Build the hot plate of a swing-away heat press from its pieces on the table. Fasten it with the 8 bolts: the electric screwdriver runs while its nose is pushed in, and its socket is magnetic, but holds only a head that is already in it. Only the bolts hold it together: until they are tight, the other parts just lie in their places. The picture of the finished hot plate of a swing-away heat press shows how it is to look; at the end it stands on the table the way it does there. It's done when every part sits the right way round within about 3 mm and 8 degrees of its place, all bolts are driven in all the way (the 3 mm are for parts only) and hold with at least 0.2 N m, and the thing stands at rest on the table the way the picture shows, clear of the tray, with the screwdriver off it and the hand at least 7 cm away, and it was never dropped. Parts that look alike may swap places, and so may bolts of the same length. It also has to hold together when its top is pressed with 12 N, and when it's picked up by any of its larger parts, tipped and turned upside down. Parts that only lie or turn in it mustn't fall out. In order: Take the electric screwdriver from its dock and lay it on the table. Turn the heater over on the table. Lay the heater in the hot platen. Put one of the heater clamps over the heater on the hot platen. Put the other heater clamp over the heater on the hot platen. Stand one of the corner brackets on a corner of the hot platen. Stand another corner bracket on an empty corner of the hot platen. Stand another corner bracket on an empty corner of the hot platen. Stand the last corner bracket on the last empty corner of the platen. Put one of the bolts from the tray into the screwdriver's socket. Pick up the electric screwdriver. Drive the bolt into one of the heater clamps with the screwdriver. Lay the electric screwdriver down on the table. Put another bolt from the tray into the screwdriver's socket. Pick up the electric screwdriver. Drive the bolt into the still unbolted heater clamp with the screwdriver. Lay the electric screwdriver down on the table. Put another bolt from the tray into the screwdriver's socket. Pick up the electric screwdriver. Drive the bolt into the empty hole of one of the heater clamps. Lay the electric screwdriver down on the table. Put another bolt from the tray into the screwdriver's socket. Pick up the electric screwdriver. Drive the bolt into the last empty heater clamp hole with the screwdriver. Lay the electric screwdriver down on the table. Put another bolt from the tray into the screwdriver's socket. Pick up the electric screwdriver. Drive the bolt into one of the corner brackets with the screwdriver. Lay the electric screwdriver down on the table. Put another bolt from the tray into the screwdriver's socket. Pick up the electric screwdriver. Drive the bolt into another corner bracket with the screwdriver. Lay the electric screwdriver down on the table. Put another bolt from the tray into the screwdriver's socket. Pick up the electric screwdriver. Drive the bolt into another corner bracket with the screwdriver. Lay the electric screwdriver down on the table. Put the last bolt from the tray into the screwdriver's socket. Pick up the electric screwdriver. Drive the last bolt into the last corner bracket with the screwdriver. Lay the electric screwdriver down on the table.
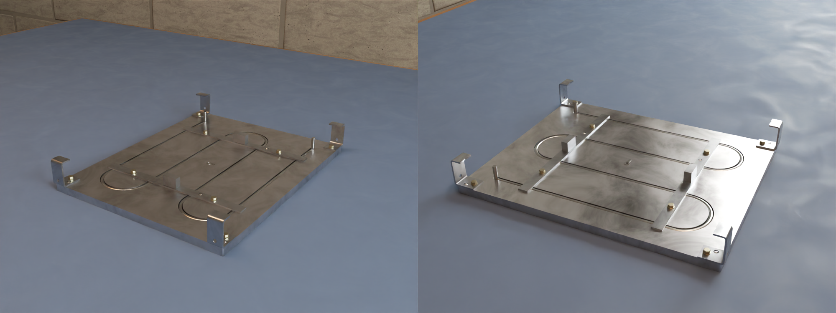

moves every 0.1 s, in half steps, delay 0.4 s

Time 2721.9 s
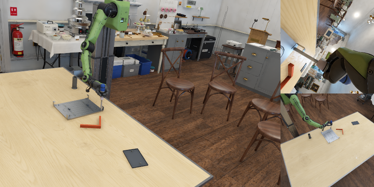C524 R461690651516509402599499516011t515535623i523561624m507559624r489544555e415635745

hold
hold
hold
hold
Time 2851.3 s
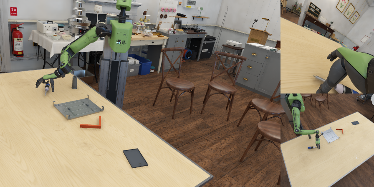C524 R351710686478597491404477486096t515488623i524606624m506607625r490540566e370658766

R500440502e502434500
R500440502e504432501
R500444502e506434501
R500454500e506442501
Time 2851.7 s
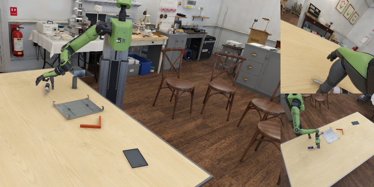C524 R351703686478597491404477486096t515488623i524606624m506607625r490540566e370654766

R500470500e508456501
hold
R500498502
hold
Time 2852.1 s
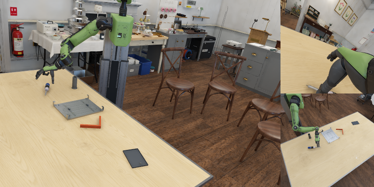C524 R351691686476597491404475486096t515488623i524606624m506607625r490540566e370643766

R500498498
hold
hold
hold
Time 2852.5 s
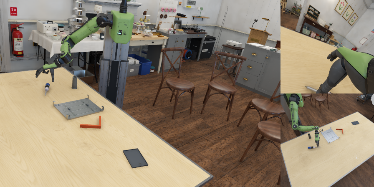C524 R351689686478597491404477486096t515488623i524606624m506607625r490540566e370638766

R500492500e502488500
R500478500e502474500
R500462500e502458500
R502450502e502448500
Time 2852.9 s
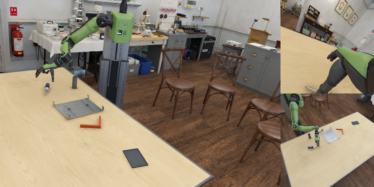C524 R351689686478597491404477486096t515488623i524606624m506607625r490540566e370638766

R500440502e500438500
R500438502e502436500
R500442500e504436501
R500450500e506442501
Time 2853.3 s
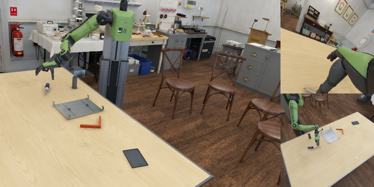C524 R351683686478597491404477486096t515488623i524606624m506607625r490540566e370633766

R500464500e506452501
R500482500
hold
hold
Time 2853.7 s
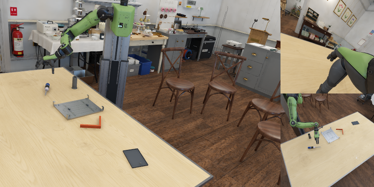C524 R351671686477597491404476486096t515488623i524606624m506607625r490540566e370622766

hold
R500498500
hold
R502500500t500502501i500499501m500499500
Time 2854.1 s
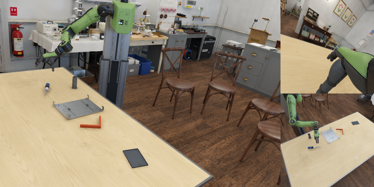C524 R351668686478597491404477486096t515488623i524606624m506607625r490540566e370617766

R501512504t500513501i500487501m500490500
R498528512503498496500t500516501i500485501m500488500
R494550525505498497500t500512501i500488500m500488500
R489570539505496495500i500490499m500488500
R488580547505496493500i500495500m500488500
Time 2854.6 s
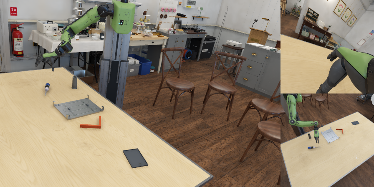C524 R351668686478597491404476486096t515488623i524606624m506607625r490540566e370617766

R487582551507496493500t500501498i500495500m500495500
R487580551506496491500t500506499m500496500
R487580553504496490500t500503500i500495500m500497500
R489578555504496490500t501516499i499490499m500489498r500500498
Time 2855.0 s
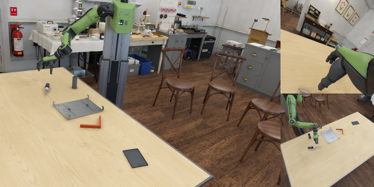C524 R350677691480598494403480484071t515504627i524589625m506591625r490540566e371619770

R490574559504496490500t502530495i499484498m500484496r500500497
R493564554503498492500t502531494i499487498m500486497r500500497
R495550542501498492500t499489501i501509501m500509502r500500502
R498530526
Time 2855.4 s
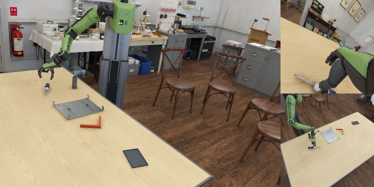C524 R347695702487599497403486480061t515508625i524583625m506584625r490540566e373621777

hold
hold
hold
hold
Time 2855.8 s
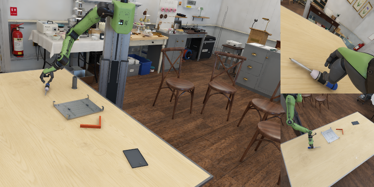C524 R346708713493600499403493478024t516533622i523571624m506571623r490540564e375623782

hold
hold
hold
hold
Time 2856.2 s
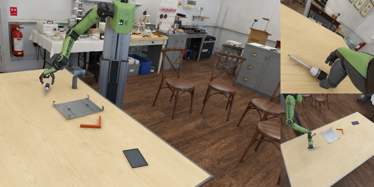C524 R346710714493600499403493478058t515511625i524583625m506583625r490540566e375623783

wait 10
R502508500500500498500
R500518500500498498500
R498528498501496496500
R496536497501498494500
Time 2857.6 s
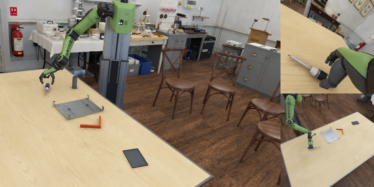C524 R346709714493600499403493478058t515510625i524583625m506583625r490540566e375623783

R496536497
R498528498501500496500
R500520500
R500516500500500498500
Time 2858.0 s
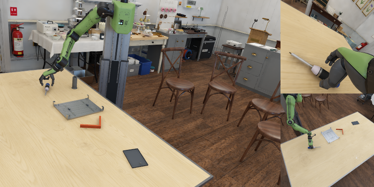C524 R346714714496600499403496476058t515510625i524583625m506583625r490540566e376625782

R500510502
hold
hold
hold
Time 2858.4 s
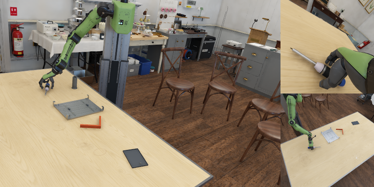C524 R345720714499600500403499476058t515510625i524583625m506583625r490540566e380628779

hold
Rt500502500i500499500m500499500
Rt500506500i500495500m500495500
hold
Rt500505500i500495500m500495500
Rt500504500
Rt501514497i499493499m500493498r500500498
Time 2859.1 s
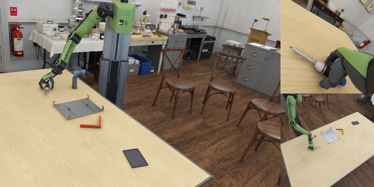C524 R345721714499600500403499476056t515511625i524582625m506583625r490540566e381629779

Rt502523494i499488498m500489497r500500497
Rt502521494i499488498m500489497r500500497
Rt502520494i499488498m500489498r500500497
Rt502520494i499488497m500489497r500500497
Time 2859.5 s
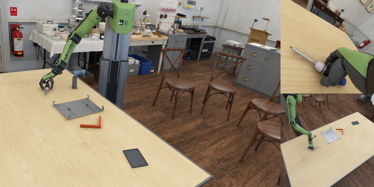C524 R345721714499600500403499476044t515518625i524577625m506577625r490540566e381629779

Rt502522493i499486497m499487496r500500497
Rt502524492i499485496m499487496r500501497
Rr500501497
Rt502525491r500501497
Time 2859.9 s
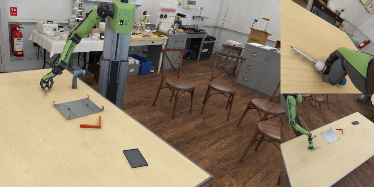C524 R345721714499600500403499476027t516529622i523570625m506571624r490540562e381629779

Ri498487497
Rr500501498
hold
Rr500501499
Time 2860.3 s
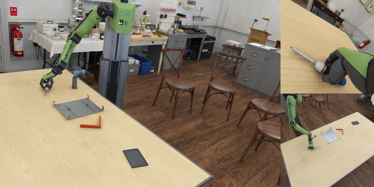C524 R345721714499600500403499476027t516528623i524569625m506569624r490541558e381629779

Rm500487496
Ri499486496r500501500
hold
hold
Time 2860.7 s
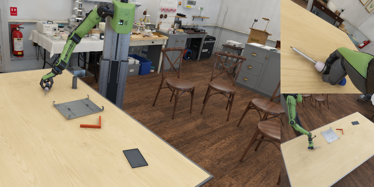C524 R345721714499600500403499476027t516528623i523569625m506570624r490542556e381629779

hold
R502492500
R502482500500500502500
R500468498497500504500
R500462500497500506500
R502464500
R502472502499498504500
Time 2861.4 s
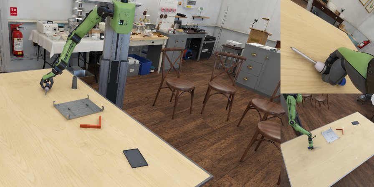C524 R346720714499600500403499476027t516528623i524569625m506569625r490543556e380629779

R502484500
hold
Rt503526491
hold
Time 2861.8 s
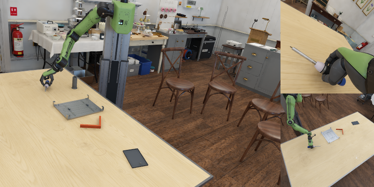C524 R345713714495600498403495476027t516528623i524569625m506569625r490543556e377625782

hold
hold
hold
hold
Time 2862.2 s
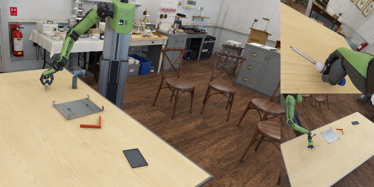C524 R345712714495600498403495476027t516528623i524569625m506569625r490543556e375624783

hold
hold
hold
hold
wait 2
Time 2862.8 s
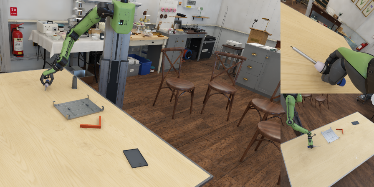C524 R345712714495600498403495476027t516528624i524569625m506569625r490543556e375624783

hold
hold
hold
hold
hold
hold
hold
hold
hold
Rt502526491
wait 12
Ri498487497
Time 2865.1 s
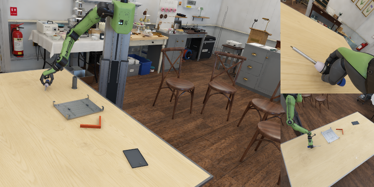C524 R345712714495600498403495476027t516528624i524569625m506569625r490543556e375624783

hold
hold
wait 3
Rt501526490
hold
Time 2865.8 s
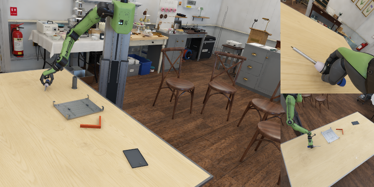C524 R345712714495600498403495476027t516528624i523569625m506569625r490543556e375624783

hold
hold
Rm500487495
R502488500500500502500
R502468502497500504500
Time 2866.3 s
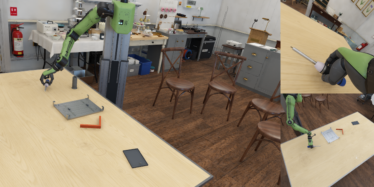C524 R345712714495600498403495476027t516528624i523569625m506569625r490543556e375624783

R502456498499494506500
R503464492503480507500
R504476487507468505500
R507486483510464504500
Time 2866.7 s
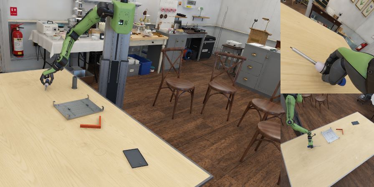C524 R345710713494600498403494476027t516528624i523569625m507569625r490543556e375624783

R509492483510464504500
R511494484510464504500
R511492486509464506500
R511490486509464506500
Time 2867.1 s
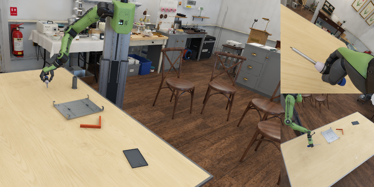C524 R345704712490600499409491460027t516528624i523569625m507569625r490543556e370619785

R511488486507462505500
R511488486507462507500
R511488486507464507500
R511488484507464509500
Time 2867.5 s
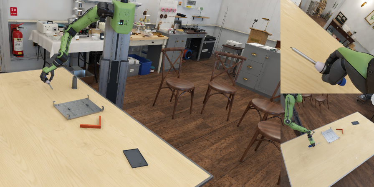C524 R347702708486599503422492438027t516528624i523569625m507569625r490543556e369617785

R509488485507464509500
R511488486507464509500t502526491m499487495
R510486488504464511500
R511484486504464511500
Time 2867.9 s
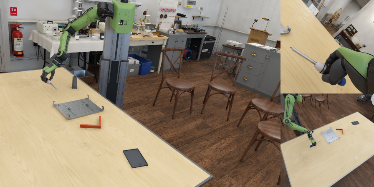C524 R348700705480598504442492419027t516528624i523569625m507569625r490543556e367614785

R513484486504464511500
R513486486504464511500t502526490
R510486488504464513500
R510488488504464513500
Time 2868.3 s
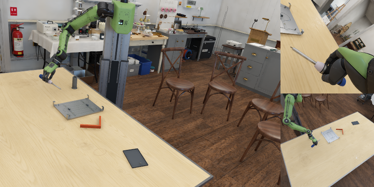C524 R350698702472596502466492406027t516528624i523569625m506569625r490543556e365612785

R512488488502466513500
R512486488502466513500
R514484488502464514500
R514486488500464514500
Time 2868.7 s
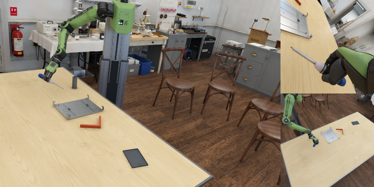C524 R351695699464593497492493401027t516528624i523569625m506569625r490543556e363609784

R514486488500464514500
R512486490500466514500
R514486490499466516500
R514486488497466516500
